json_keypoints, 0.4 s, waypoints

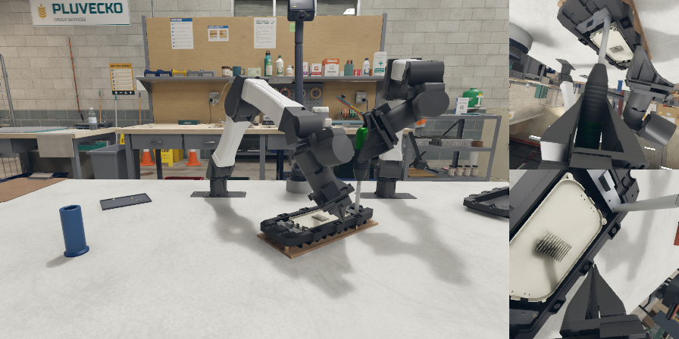R 397 46 55, 5 51 -86, -6 86 51, 2. L 318 111 184, -17 -83 -54, 98 -20 1, 35. Camera 1019 -143 312, -97 -3 -22, -3 100 0
{"right": {"points": [391.0, -15.7, 157.7, 397.6, 36.6, 49.3, 396.4, 55.4, 60.5]}, "left": {"points": [338.0, 210.4, 248.5, 345.2, 105.5, 184.3, 291.2, 116.6, 183.9]}}

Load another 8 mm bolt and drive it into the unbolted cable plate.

{"right": {"points": [390.7, -14.7, 158.3, 397.4, 36.5, 49.4, 396.2, 55.8, 60.7]}, "left": {"points": [336.3, 210.9, 249.4, 340.4, 107.2, 185.1, 295.7, 115.6, 184.8]}}
